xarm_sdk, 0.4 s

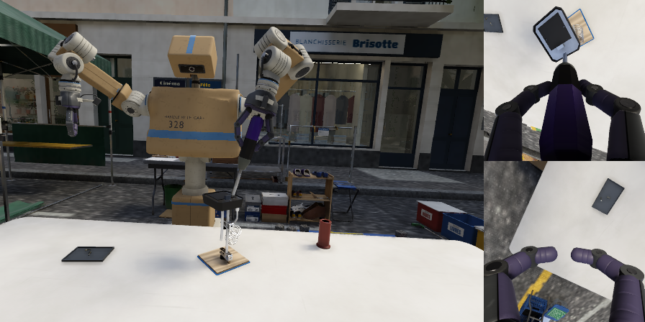R 350 -340 349, 0 0 -100, 87 49 0, 14, tips 0 -16 130, 0 15 130. L 477 255 359, 10 -26 -96, -16 95 -28, 27, tips 0 23 146, 0 -20 146. Base. Camera 1155 258 409, -99 -3 -14, -4 100 4
right.set_servo_cartesian([349.7, -340.0, 348.8, 179.9, -0.2, 119.3])
right.set_gripper_position(97)
right.move_thumb(0.0, -16.0, 129.7)
right.move_index(0.0, 15.0, 130.5)
left.set_servo_cartesian([476.8, 254.9, 359.4, -164.0, 3.2, -169.7])
left.set_gripper_position(182)
left.move_thumb(0.0, 23.3, 145.5)
left.move_index(0.0, -20.3, 145.6)
base.move(0.0, 0.0, 0.0)

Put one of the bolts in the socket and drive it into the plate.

right.set_gripper_position(101)
right.move_index(0.0, 14.5, 130.3)
left.set_servo_cartesian([476.5, 255.1, 360.0, -163.9, 3.3, -169.6])
left.set_gripper_position(83)
left.move_thumb(0.0, -2.2, 135.2)
left.move_index(0.0, 16.2, 125.7)
base.move(0.0, -0.1, 0.0)
